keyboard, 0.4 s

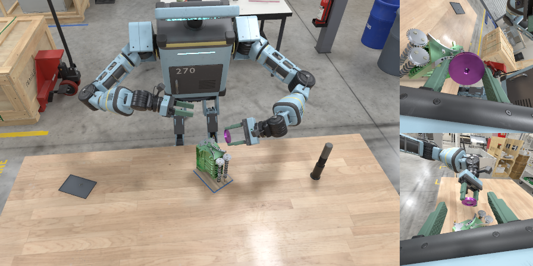R -42 815 916, 98 18 -7, -1 -32 -95, 74. L 123 938 883, -91 40 12, -16 -58 80, 59. Base. Camera 1191, 0 72 69, 100 0 0

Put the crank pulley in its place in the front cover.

L> a61 r64 w16 i4 q2 j20 x10
